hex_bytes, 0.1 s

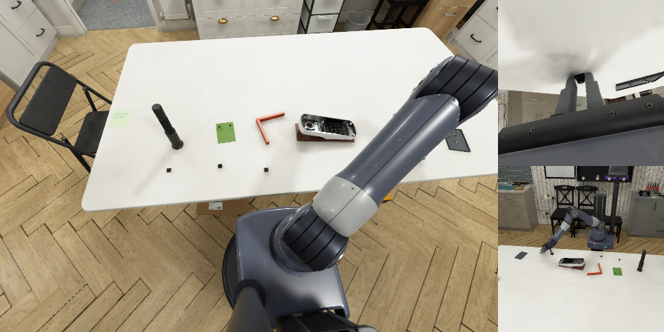R 669 660 398, 67 72 -17, 25 0 97, 16. Base. Camera 676, 0 88 47, 100 0 0

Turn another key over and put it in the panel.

7FB7FC802800800800DE7800800800
